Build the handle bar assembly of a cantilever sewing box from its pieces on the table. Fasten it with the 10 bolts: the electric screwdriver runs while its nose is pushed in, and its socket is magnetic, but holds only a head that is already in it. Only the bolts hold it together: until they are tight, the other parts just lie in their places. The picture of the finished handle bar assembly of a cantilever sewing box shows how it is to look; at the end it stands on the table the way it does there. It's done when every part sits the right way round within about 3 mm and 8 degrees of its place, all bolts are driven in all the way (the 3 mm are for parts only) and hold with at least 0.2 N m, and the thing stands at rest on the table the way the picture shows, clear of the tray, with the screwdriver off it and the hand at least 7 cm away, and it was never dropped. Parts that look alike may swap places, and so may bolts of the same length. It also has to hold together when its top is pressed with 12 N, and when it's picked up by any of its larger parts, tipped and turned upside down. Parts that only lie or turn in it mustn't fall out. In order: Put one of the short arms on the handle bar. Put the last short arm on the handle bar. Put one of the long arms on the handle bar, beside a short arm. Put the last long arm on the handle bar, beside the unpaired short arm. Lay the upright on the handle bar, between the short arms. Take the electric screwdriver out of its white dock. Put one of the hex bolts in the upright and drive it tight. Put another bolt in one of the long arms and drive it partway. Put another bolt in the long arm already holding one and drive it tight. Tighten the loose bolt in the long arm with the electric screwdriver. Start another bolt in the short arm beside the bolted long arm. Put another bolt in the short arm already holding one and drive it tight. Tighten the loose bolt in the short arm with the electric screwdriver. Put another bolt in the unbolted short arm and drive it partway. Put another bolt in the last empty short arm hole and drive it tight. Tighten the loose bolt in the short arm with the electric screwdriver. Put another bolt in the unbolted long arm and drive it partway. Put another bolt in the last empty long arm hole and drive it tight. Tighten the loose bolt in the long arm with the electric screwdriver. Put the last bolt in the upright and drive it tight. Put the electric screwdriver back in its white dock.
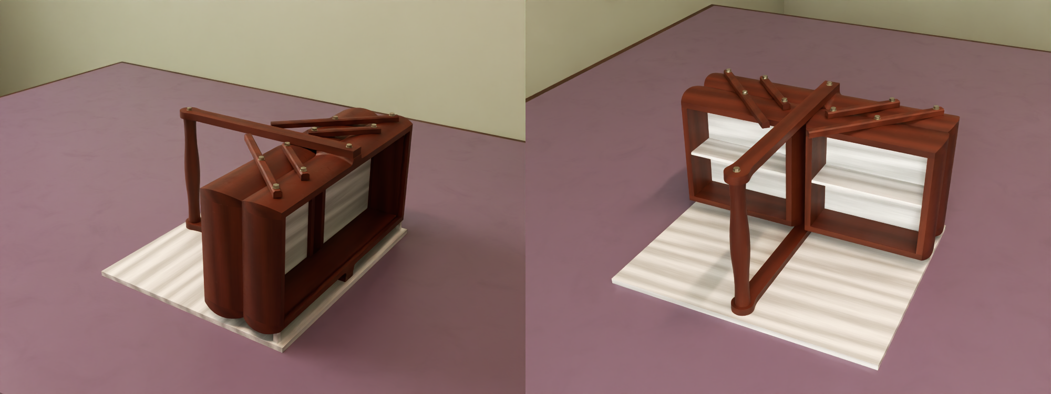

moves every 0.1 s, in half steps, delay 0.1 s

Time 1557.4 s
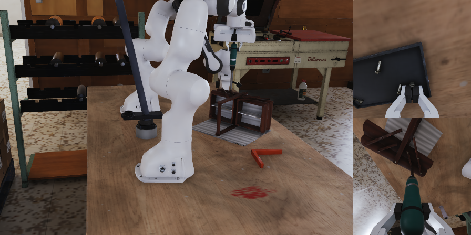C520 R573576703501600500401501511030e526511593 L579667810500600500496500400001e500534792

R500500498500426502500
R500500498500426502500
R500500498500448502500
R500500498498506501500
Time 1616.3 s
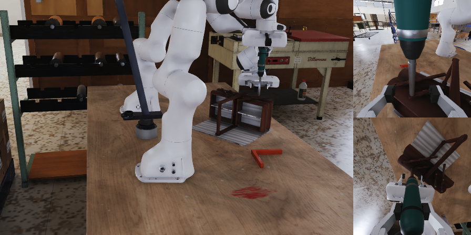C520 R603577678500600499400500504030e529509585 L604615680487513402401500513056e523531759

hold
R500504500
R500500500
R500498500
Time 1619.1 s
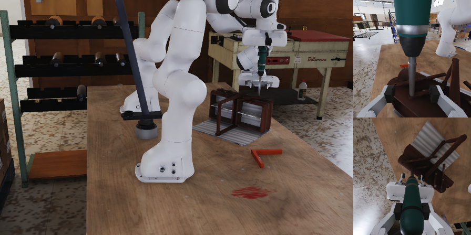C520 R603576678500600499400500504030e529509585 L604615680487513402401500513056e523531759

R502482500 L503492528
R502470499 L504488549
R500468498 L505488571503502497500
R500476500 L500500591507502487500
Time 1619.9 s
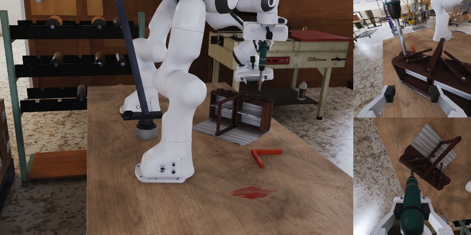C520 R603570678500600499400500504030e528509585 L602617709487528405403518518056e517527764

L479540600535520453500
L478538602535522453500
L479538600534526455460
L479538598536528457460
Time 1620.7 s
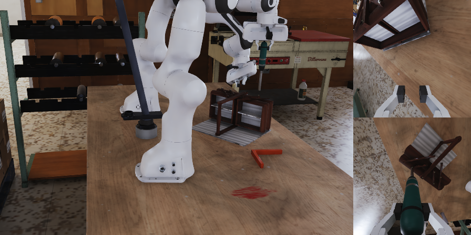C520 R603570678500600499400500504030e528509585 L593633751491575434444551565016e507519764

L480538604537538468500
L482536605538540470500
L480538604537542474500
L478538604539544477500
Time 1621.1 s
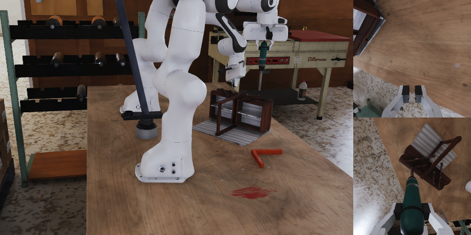C520 R603570678500600499400500504030e528509585 L588640773494590457478540589009e505518765

L478540602538546481500e498506518
L481538600539546483500
L482538603536542487500
L485534601531538491500
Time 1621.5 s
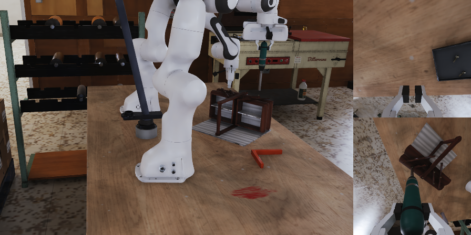C520 R603570678500600499400500504030e528509585 L584648793497598481509519598009e505519769

L484536595524528494500
L488540571516516496500
L491542545509508498500
L497536522
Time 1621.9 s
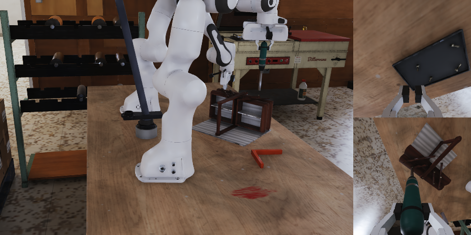C520 R603570678500600499400500504030e528509585 L581656813499600499531501595009e507524774

L500524506
L502512499
hold
hold
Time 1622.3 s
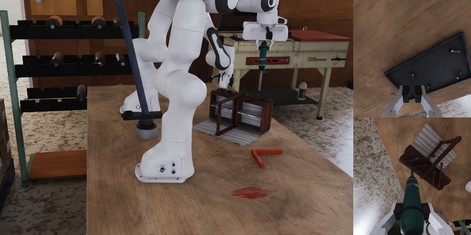C520 R603570678500600499400500504030e528509585 L581660815500600500532500595009e509527776

hold
L500500500
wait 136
L500502500500498500500
L502510500500492500500
L503516503498486500500
L503516503498488500500
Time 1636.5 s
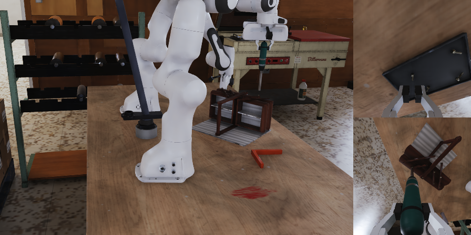C520 R603570678500600499400500504030e528509585 L581662815500600500528500596009e510528776

L503512503
L500510498
L498510500
L500506500
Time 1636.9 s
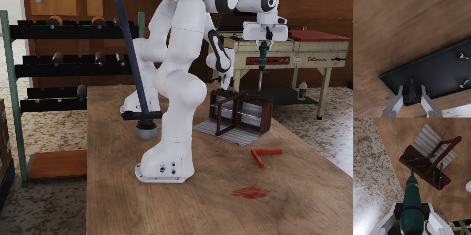C520 R603570678500600499400500504030e528509585 L581664815500600499524501597009e512530777

L500506500
L500504500
L500504500
L500504500
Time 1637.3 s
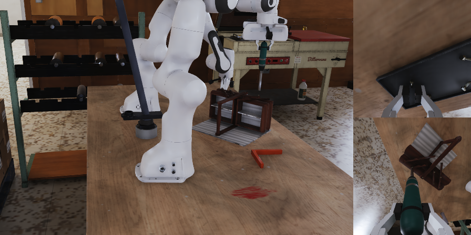C520 R603570678500600499400500504030e528509585 L581666815500600499524501597009e512531778

L500504500
L500504500
hold
L500502500
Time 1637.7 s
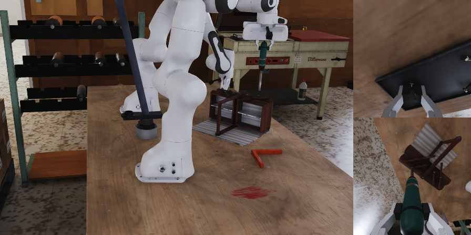C520 R603570678500600499400500504030e528509585 L581666815500600499524501597009e513531778

L500502500
hold
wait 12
L500500500500500500503
L500500500500500500503
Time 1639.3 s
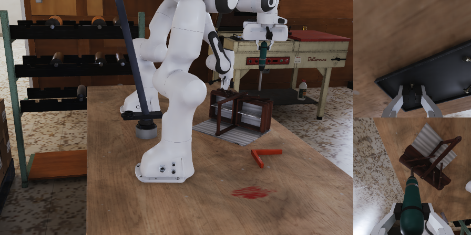C520 R603570678500600499400500504030e528509585 L581667815500600500524501597009e513531778

L500500500500500500503
L500500500500500500495
hold
hold
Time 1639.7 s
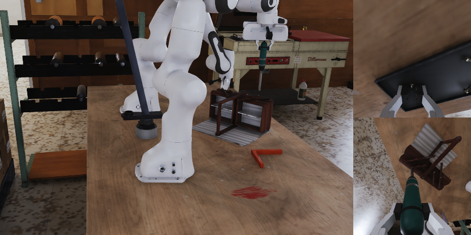C520 R603570678500600499400500504030e528509585 L581667815500600500524501597012e513531778

hold
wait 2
L496500501
L493500502
hold
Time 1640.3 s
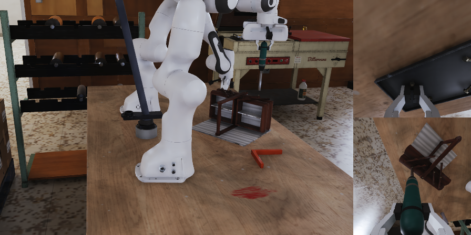C520 R603570678500600499400500504030e528509585 L581667815500600499524501597004e513531778

L500500500500500500495
hold
hold
hold
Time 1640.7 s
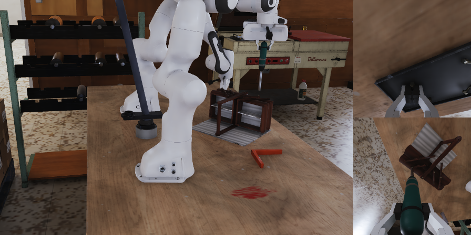C520 R603570678500600499400500504030e528509585 L581667815500600500524500597002e512531778

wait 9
Le506500493
hold
hold
hold
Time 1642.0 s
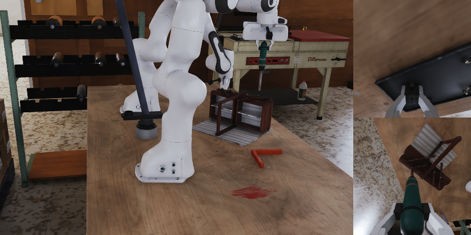C520 R603570678500600499400500504030e528509585 L581667815500600499524501597002e513531777

L500500500
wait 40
R498494501 L500496500
R493486502 L500486500
R483470502 L499470496
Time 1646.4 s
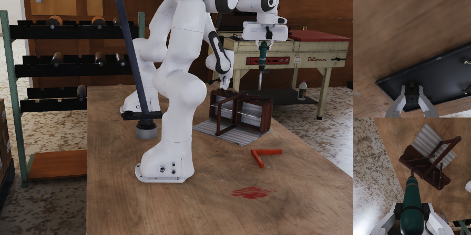C520 R603570678500600499400500504030e528509585 L581666815500600499524501597002e513531777

R468450502 L501452486498498501500
R455432505502500500500 L503442464496494501500
R448420503 L505444431489486503500
R448418501 L504452404480476505500
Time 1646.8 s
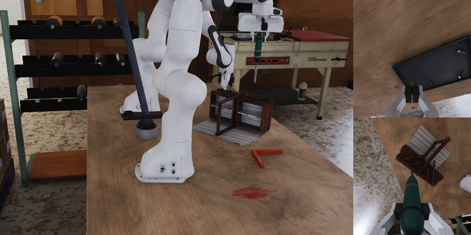C520 R596558679500600500400500504030e524508583 L581656810500600497521503598002e509525773

R454426503 L504458394471466509500
R464444503 L504462394464460512500
R477460502 L507464392461458515500
R487476501 L506460394462458519500
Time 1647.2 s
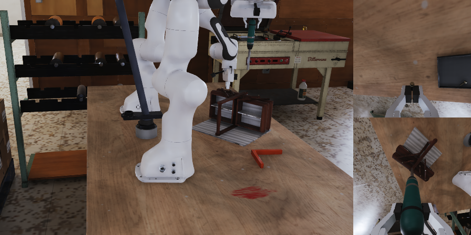C520 R587544679500600500400500504030e519506581 L582647788497597476495524597002e504518767

R496490501 L504456394462458521500
L504456394463458526500
L505456392462460528500
L505458390462464530500
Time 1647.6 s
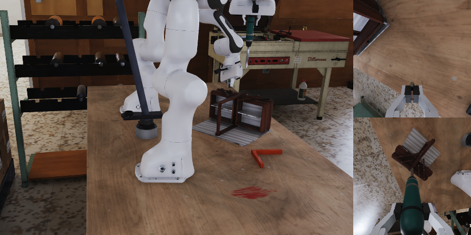C520 R586542679500600500400500504030e519506581 L583639765493586450460543581002e502515762

L508458395463466532500
L510458395465468534500
L508456395464468536500
L505456392463470540500
